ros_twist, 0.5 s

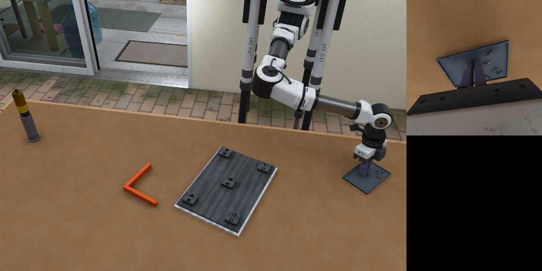R 656 293 776, 6 7 -100, -73 68 0, 6. Base. Camera 1622 -109 1671, -76 -13 -64, -17 98 1

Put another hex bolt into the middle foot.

twist: {linear: {x: 0.031, y: -0.099, z: 0.074}, angular: {x: 0.29, y: 0.02, z: -0.55}}
gripper: {position: 0.000}
cmd_vel: {linear: {x: 0.000, y: 0.000}, angular: {z: 0.000}}
